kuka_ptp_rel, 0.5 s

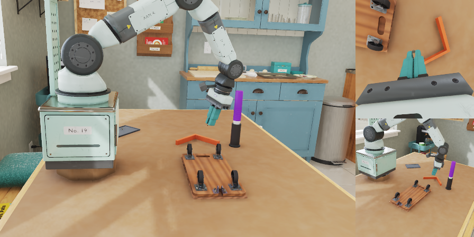R joints -9 52 12 92 1 47 -10, 452 151 121, -24 11 -96, -43 88 21, 6. Camera 144 -1027 453, 14 95 -26, 99 -14 4

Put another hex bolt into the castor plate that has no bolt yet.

PTP_REL {A1 0.68, A2 0.27, A3 -12.96, A4 4.84, A5 8.58, A6 -11.41, A7 24.39}
GRIP(0.0)
